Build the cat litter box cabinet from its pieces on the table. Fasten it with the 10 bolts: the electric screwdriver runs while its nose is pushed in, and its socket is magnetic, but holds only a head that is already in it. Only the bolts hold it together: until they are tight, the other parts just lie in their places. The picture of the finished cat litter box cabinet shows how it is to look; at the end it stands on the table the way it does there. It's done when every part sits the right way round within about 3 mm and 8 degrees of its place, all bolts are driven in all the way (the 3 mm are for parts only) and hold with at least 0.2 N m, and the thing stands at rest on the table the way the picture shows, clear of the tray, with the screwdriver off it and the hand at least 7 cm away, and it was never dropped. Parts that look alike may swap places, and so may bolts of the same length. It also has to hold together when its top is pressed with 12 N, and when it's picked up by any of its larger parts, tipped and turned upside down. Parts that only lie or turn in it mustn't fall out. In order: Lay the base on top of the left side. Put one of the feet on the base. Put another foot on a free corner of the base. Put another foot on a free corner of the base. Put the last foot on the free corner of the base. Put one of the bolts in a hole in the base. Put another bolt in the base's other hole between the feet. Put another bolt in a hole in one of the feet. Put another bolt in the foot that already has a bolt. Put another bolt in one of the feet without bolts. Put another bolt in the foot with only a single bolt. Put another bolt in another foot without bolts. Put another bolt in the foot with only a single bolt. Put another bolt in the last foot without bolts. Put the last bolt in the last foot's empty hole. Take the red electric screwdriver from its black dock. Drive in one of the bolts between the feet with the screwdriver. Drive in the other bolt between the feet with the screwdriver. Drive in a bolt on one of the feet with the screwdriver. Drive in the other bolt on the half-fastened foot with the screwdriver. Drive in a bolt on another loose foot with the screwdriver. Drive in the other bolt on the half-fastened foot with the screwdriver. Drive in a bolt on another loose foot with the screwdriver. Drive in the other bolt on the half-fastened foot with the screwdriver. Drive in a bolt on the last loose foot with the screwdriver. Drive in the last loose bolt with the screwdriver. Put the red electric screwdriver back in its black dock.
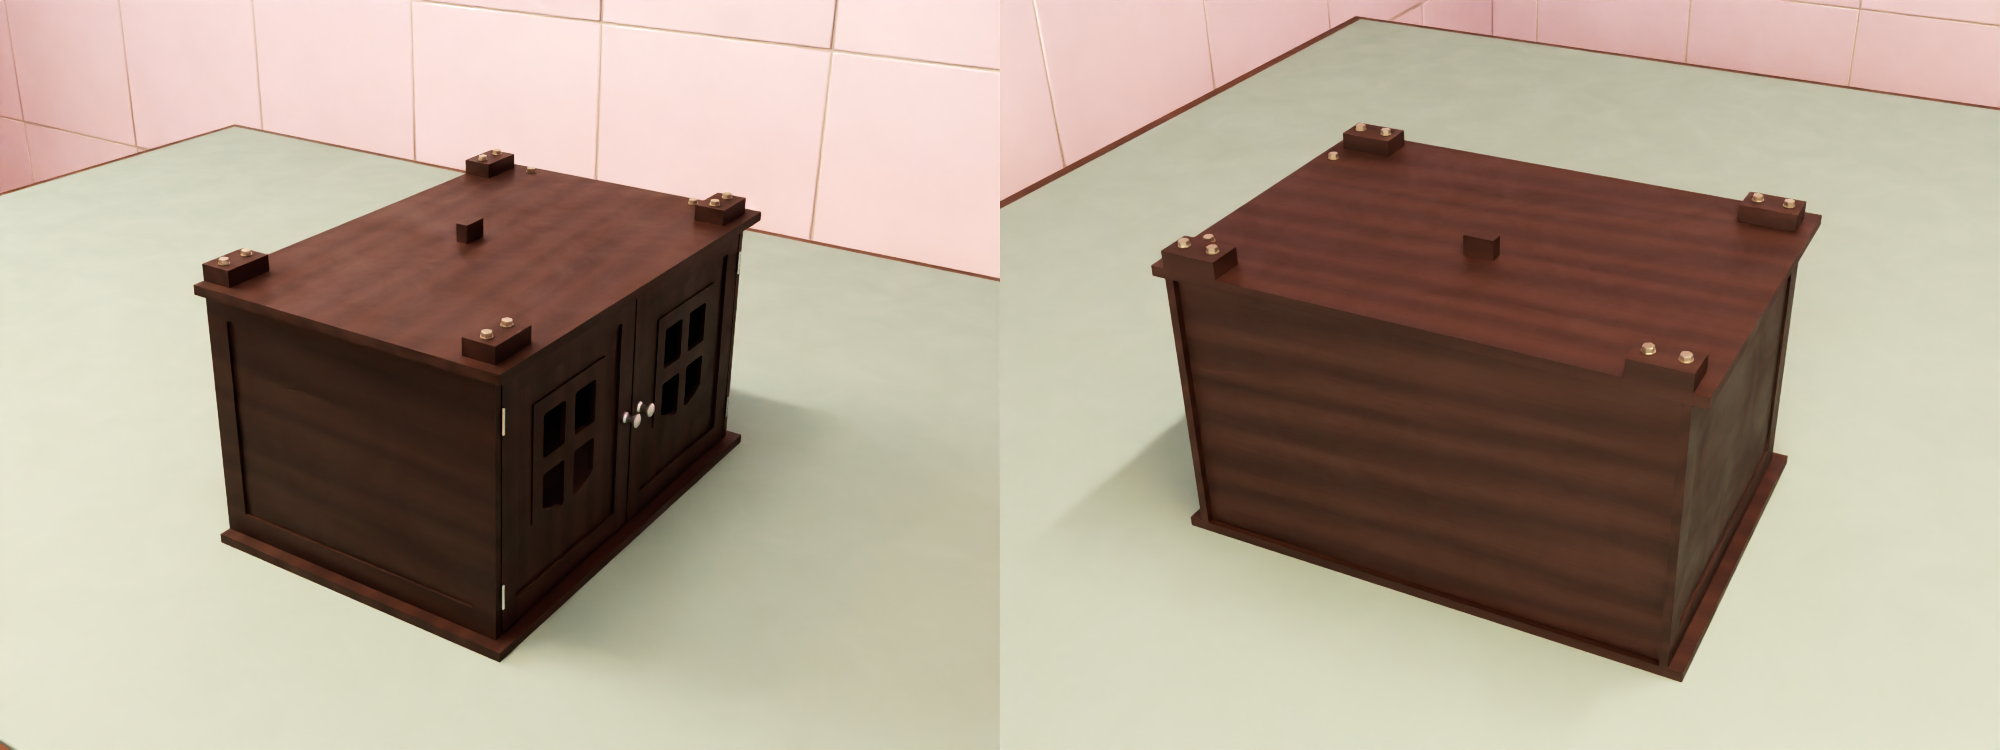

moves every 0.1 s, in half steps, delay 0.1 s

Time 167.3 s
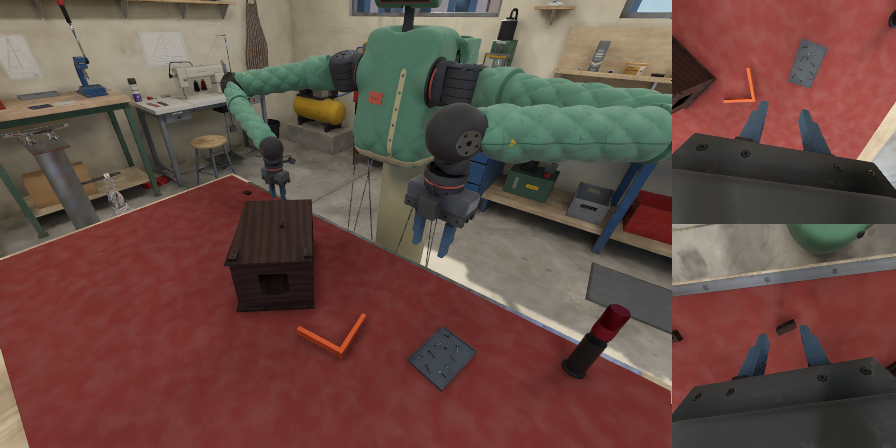C534 R442654524501600505581502442044e384564629 L544590363500600500570500428044e668539392

R502498500508538500500e493504476
R502498500508538502500 Le491496496
R502498500510538502500
R501500502510538502500
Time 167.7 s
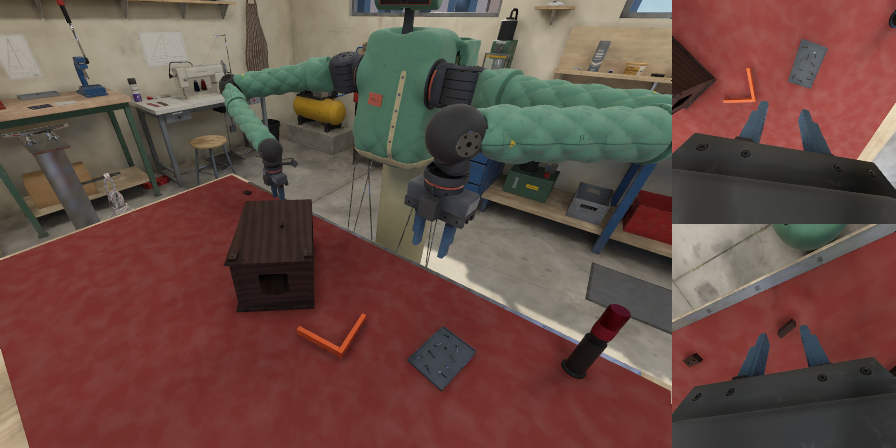C534 R442654524503599511562506422044e383566626 L544590363500600500570500428044e668539392

R500500500510536502500
R502500500510536502500e497502477 L501498504
R502500500510536502500 Le491502494
R501500502509536504500
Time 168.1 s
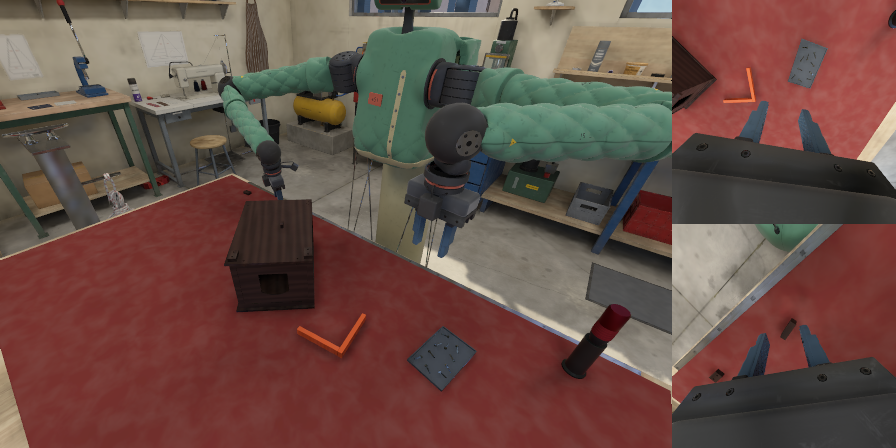C534 R442654523505598517539514409044e383567622 L544589364500600500570500428044e668538392

R500502500511538505500
R500498500511538507500
R500500500511536507500
R500500500511536507500
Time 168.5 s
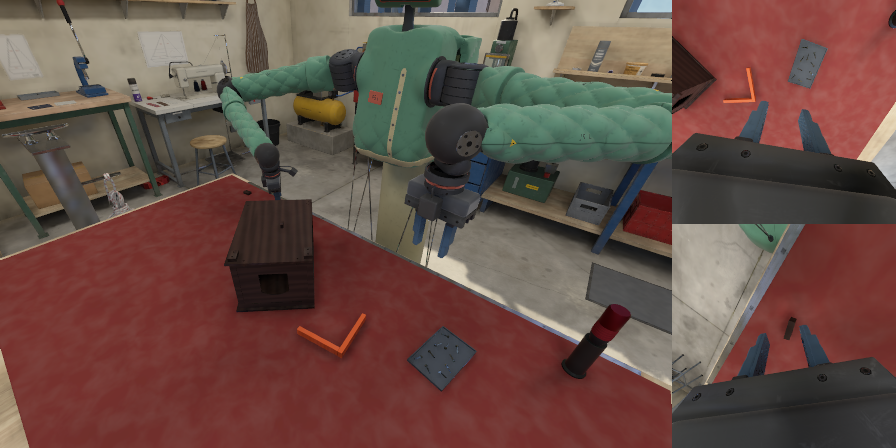C534 R442655523507597523513522403044e382568619 L544590363500600500570500428044e668538392

R500500500511536507500
R502500500511536507500
R501500502510536509500
R500500500510536509500
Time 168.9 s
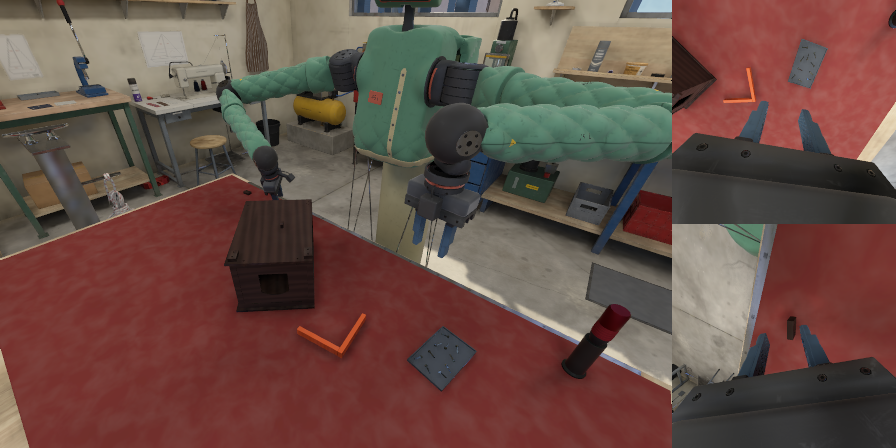C534 R442655523509595529486530406044e382570616 L544590364500600500570500428044e668538392

R500500500510534509500
R498500500512534509500e496504474
R500500502512534509500
R500500500512536511500
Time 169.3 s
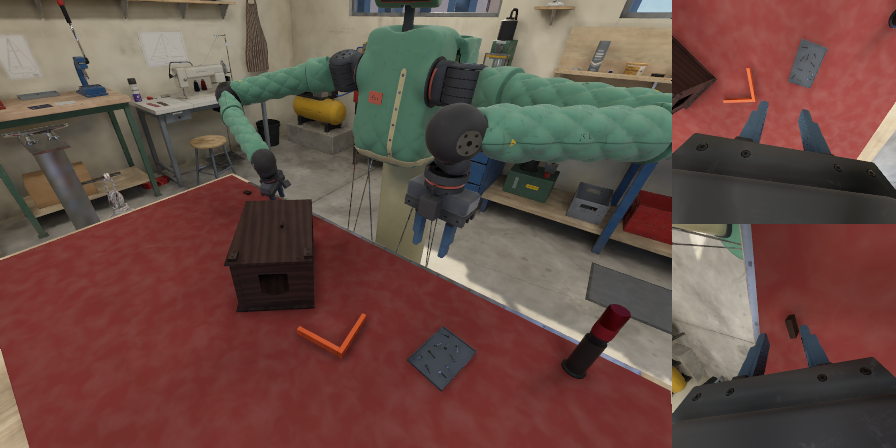C534 R442656523511593534461536415044e382571613 L545590364500600500570500428044e668539392

R500502502512536511500
R500502502514534512500
R498500501514534512500
R498500500511534513500
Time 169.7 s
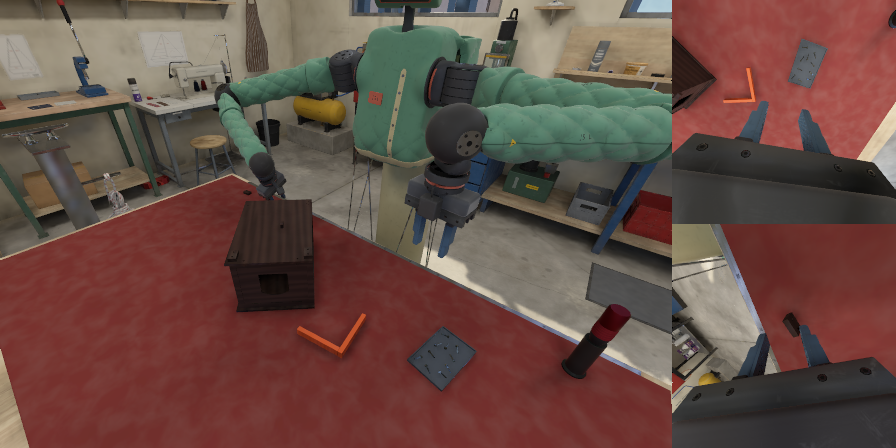C534 R442656523513591540438539432044e382573611 L545590364500600500570500428044e668539392

R500500500513534513500
R500500502513532513500
R500500502513532513500
R500502502513532515500e497504479
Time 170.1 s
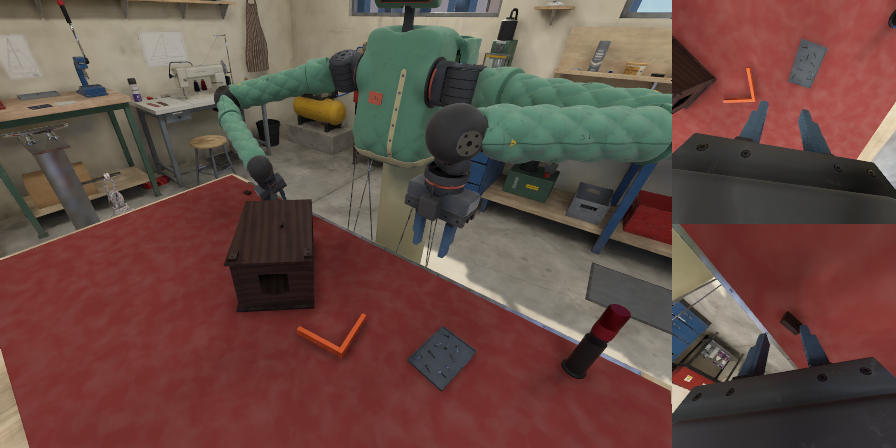C534 R442657523515588545420538454044e382574608 L544590364500600500570501428044e668539392

R500502502513532515500
R500500502513532515500
R498500501515532516500
R498500501515532516500
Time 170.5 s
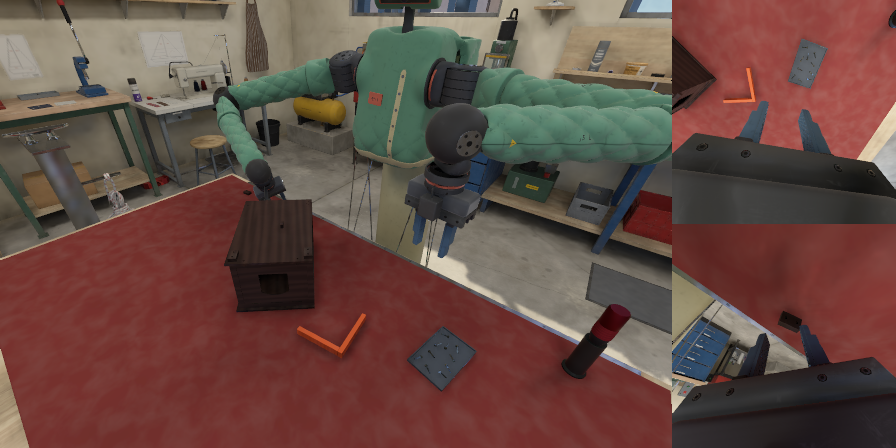C534 R442657523517585550408532478044e381575605 L544590363500600500570501428044e668539392

R498500501515532516500
R498500501514532518500
R499502504514530518500
R499502504514530518500
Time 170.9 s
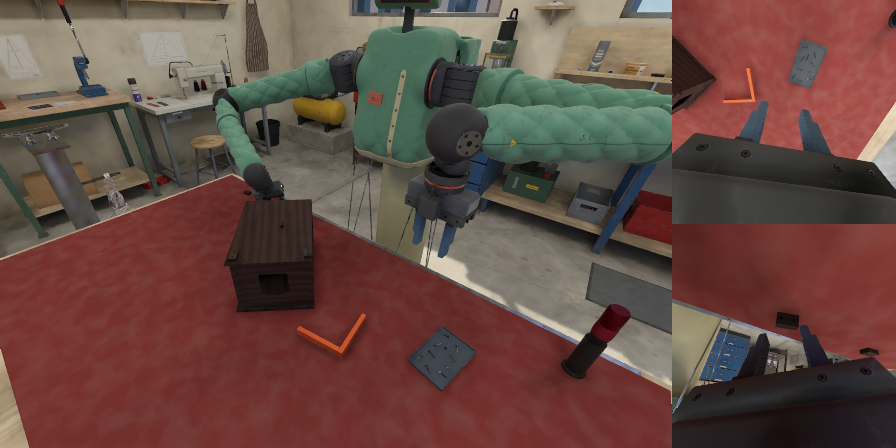C534 R441657523519581555402521503044e381576603 L544590364500600500570501428044e668539392

R500500502514530520500
R500500502514528518500e500500475
R500508502514526518500
R498518501511522515500
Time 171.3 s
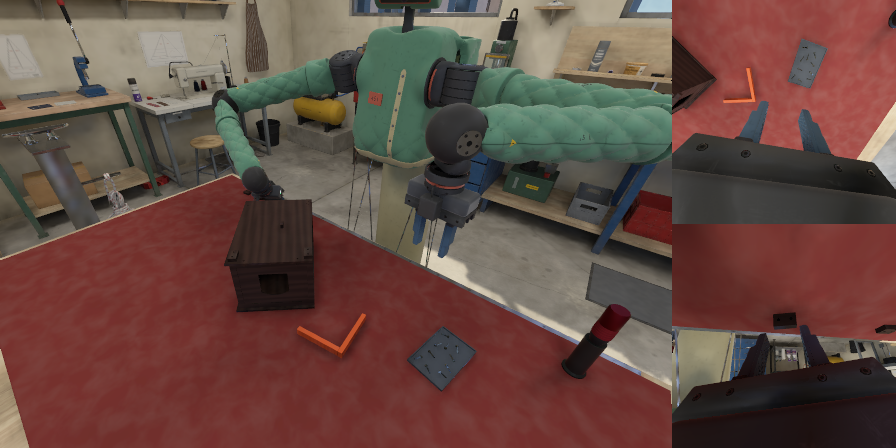C534 R441658523521578559404507525044e381577600 L545589364500600500570500428044e668539392

R500526502506514510500
R500528502
R501522502
hold
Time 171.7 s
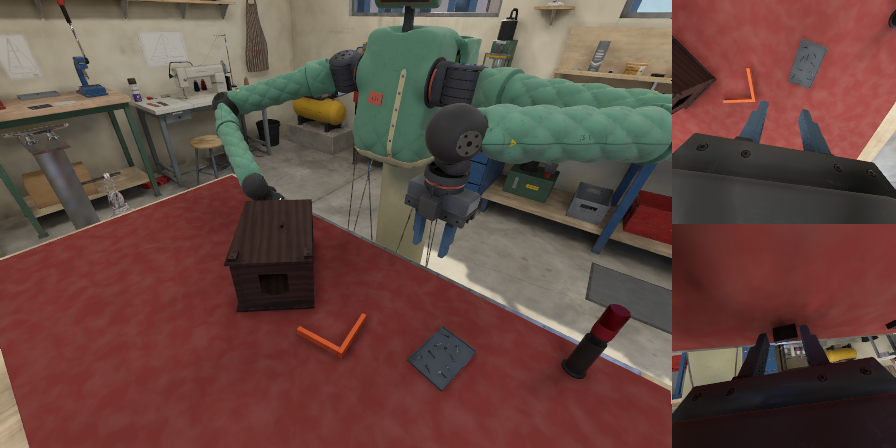C534 R441664522522576561406500534044e382579598 L544590364500600500570500428044e668539392

R500500502
R500498502500500500460
R500498502500500500460
R500498502500500500460
R500498502500500500464
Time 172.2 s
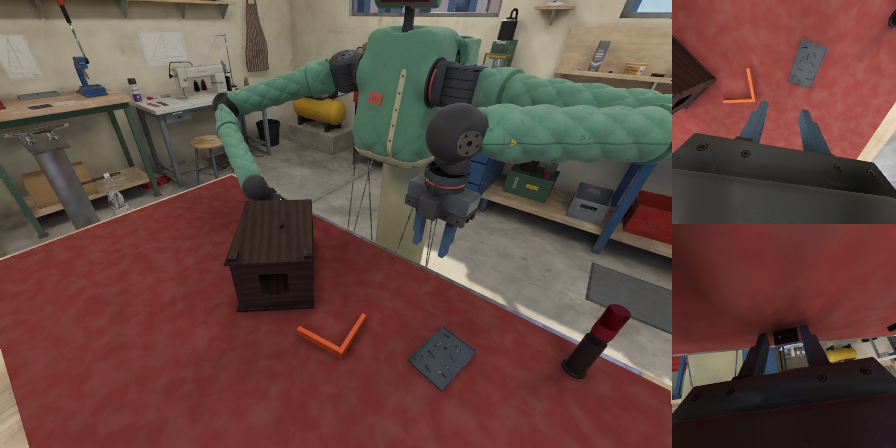C534 R441664522522576561406500534036e382580598 L545590364500600500570501428044e668539392

hold
hold
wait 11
R500482502500500502500
R500460498499502506500
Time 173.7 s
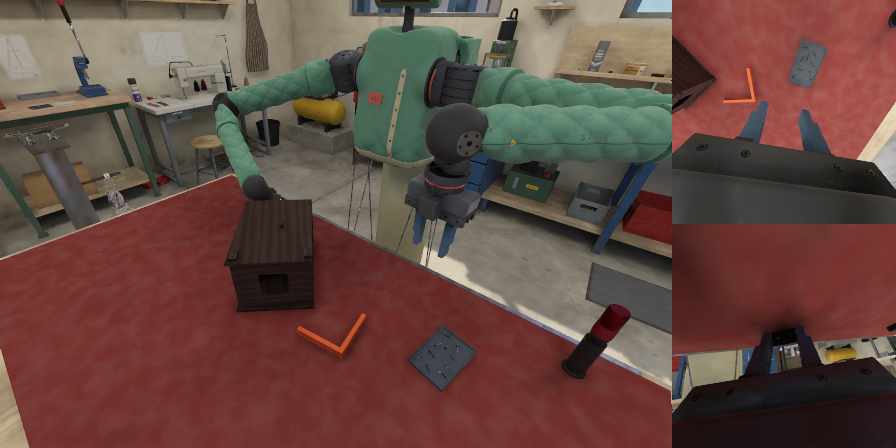C534 R441664522522576561406500534032e382580597 L544590364500600500570501428044e668539392

R500444490494506515500
R498442483490510524500
R499442477488512532500
R500446475488512532500
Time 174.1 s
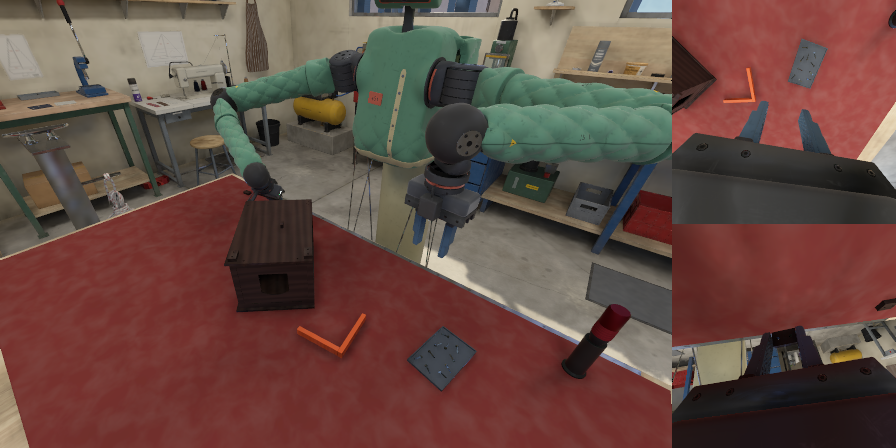C534 R441653519514581556408489539032e381575598 L545590364500600500570501428044e668539392

R499446471488514532500
R499446469486514532500e493474468
R502448467484514531500e492456457
R501446469484514531500e491444453
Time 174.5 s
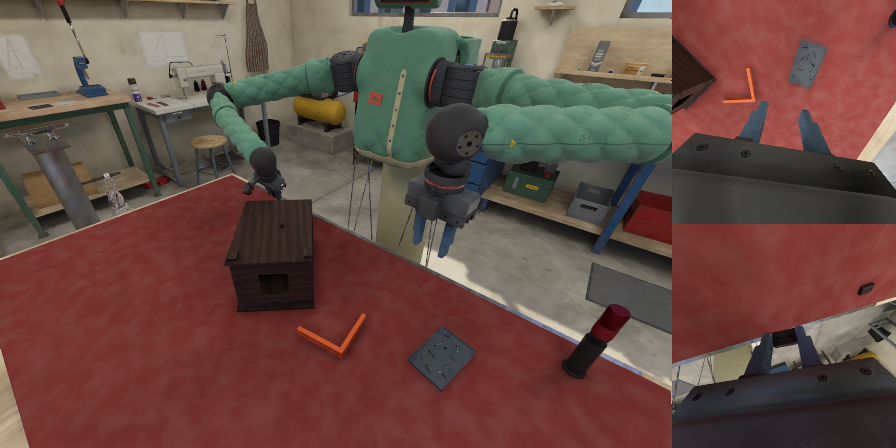C534 R441642513499588548417472549032e380570594 L544590364500600500570501428044e668539392

R501446469484516531500e492448455
R501448469482516531500e495442453
R499446469480516530500e497442454
R499446471481514528500e498442456
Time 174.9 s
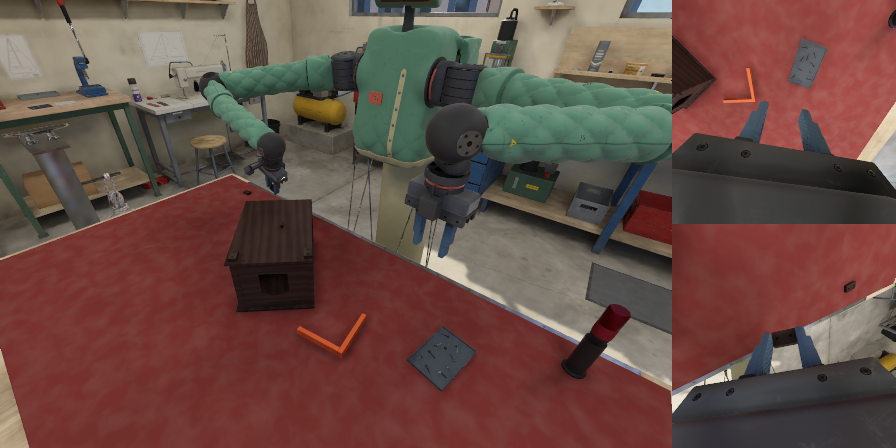C534 R442632506484591538431462562032e378558585 L544589363500600500570500428044e668539392

R501448471481514528500e501440453
R501448469479516528500e502430447 Le489500493
R502452466479516528500e506426442
R501456463479514526500e510432441 Le489514495
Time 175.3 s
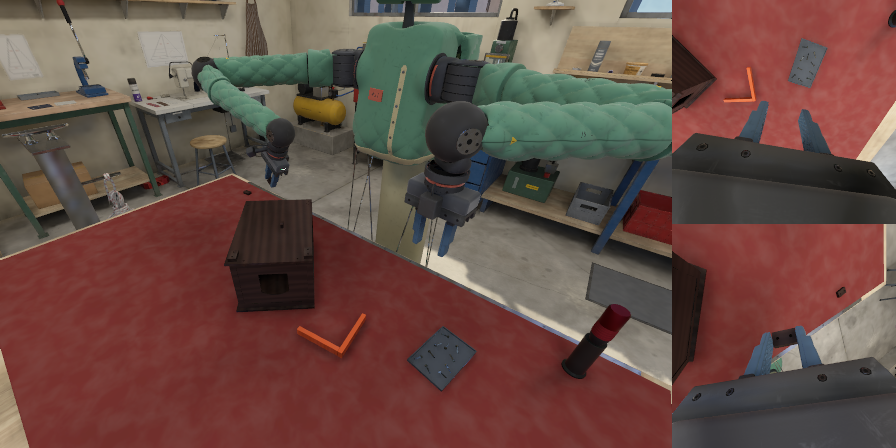C534 R442622499468591528448459575032e378544577 L545590364500600500570500428044e668537392

R500452457477514527500e515426438
R500460457475514525500e515440438
R502472455475514525500e518454434 Le489502493
R501476451475514525500e524450427
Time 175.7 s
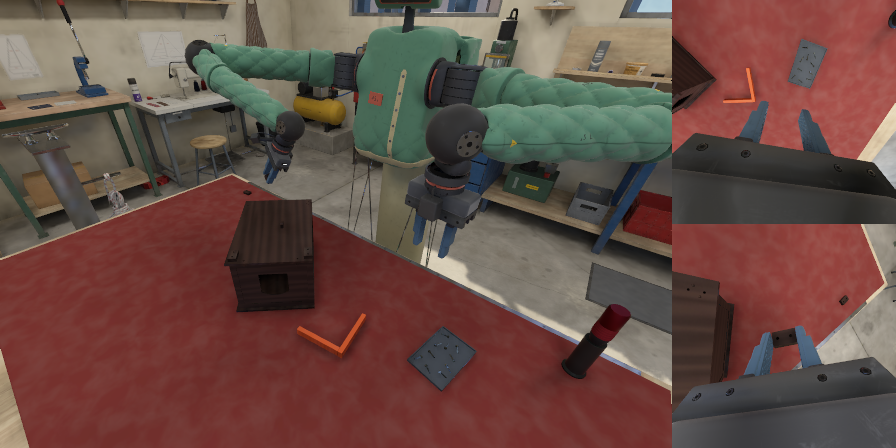C534 R442613489454587517464463586032e380530565 L545589363500600500570501428044e668538392

R502486447474514525500e526464426
R501486443472514522500
R503494445472512522500
R502500447472512522500e529490429
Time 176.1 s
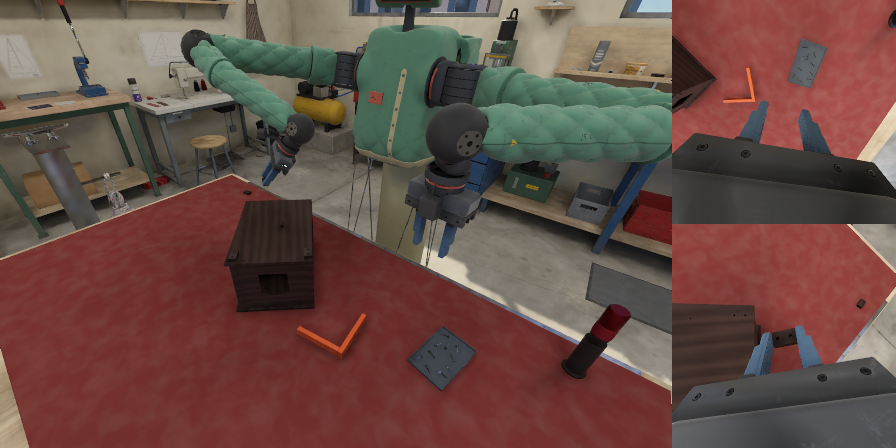C534 R442611477440580507479475595032e384521551 L545590363500600500570501428044e668538392

R502500447472510522500e538468421
R503498445470510522500e540474421
R503504451473510520500
R503520462478508515500
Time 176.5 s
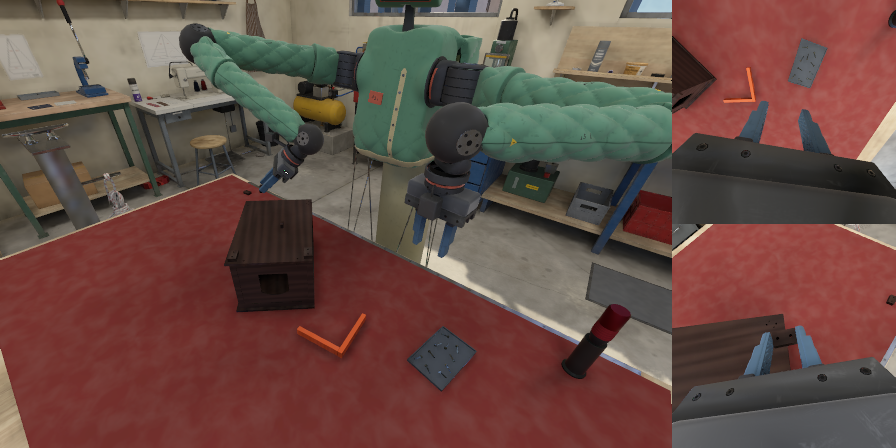C534 R442612465428569498489492599032e391517537 L545589363500600500570500428044e668538392

R499516477486504509500
hold
hold
hold
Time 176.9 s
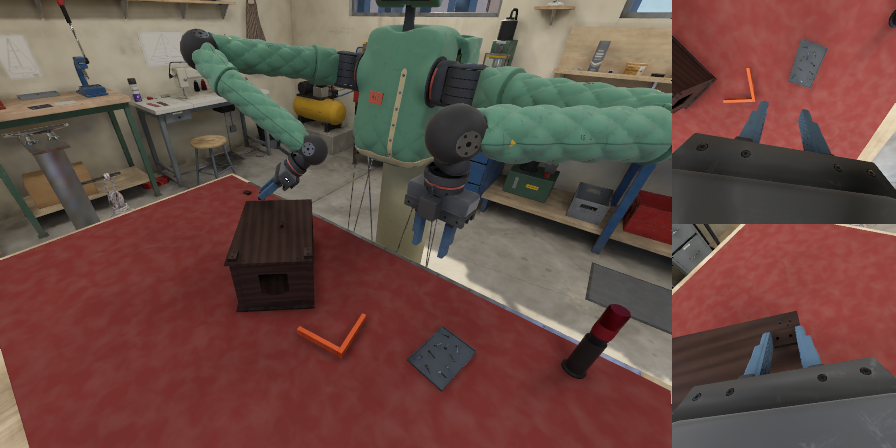C534 R442615461424565494492500600032e393520530 L544590363500600500570500428044e668538392

hold
hold
hold
hold
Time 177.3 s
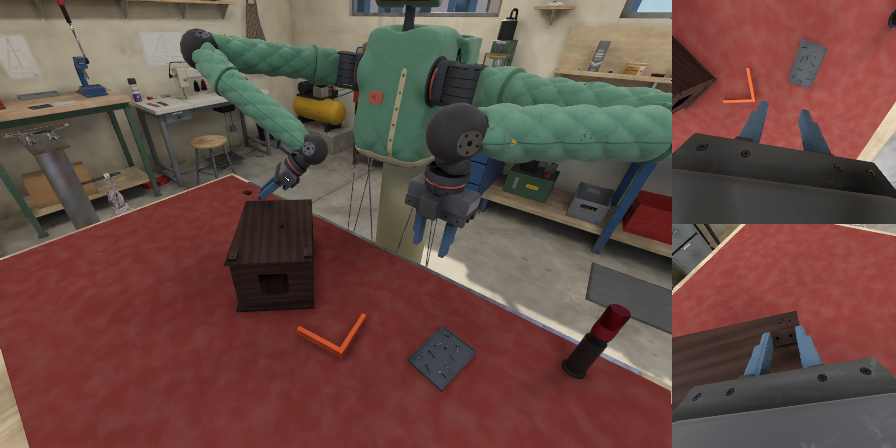C534 R443615461424565494492500600032e393520530 L545590364500600500570501428044e668538392

hold
hold
hold
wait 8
R495500503
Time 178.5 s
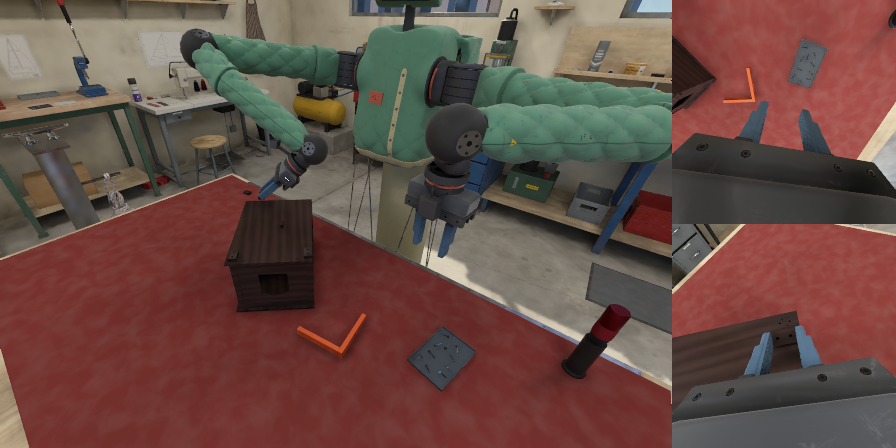C534 R442615461424565494492500600032e393520530 L544590364500600500570501428044e668538392

R477504501
R461510499500502500500
R455514499
R461516501
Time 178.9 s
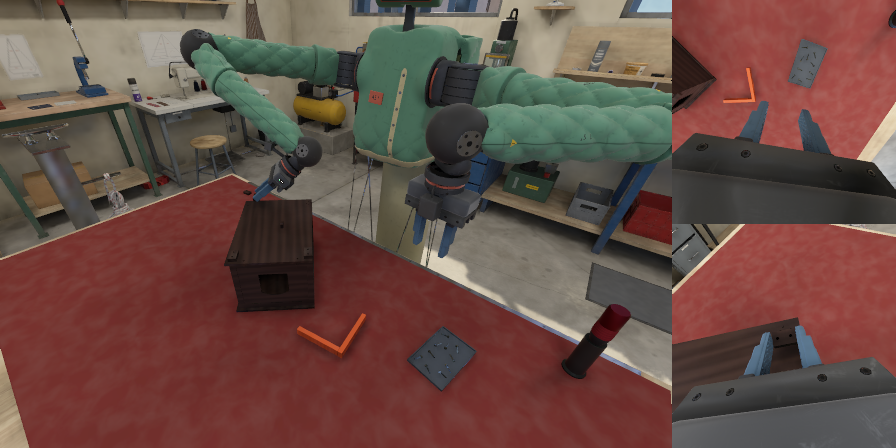C534 R437616461424565495493500600032e392520533 L545590364500600500570501428044e668538392

R475518500e500508502
R487516501
R498510501
R500504502
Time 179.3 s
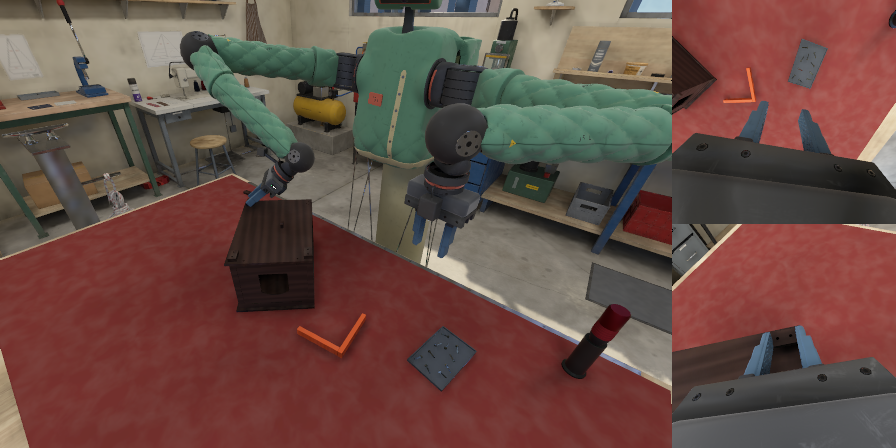C534 R432620460424565495493500600032e391522535 L544590364500600500570501428044e668539392

R499504504
R499502504
R499504504
hold
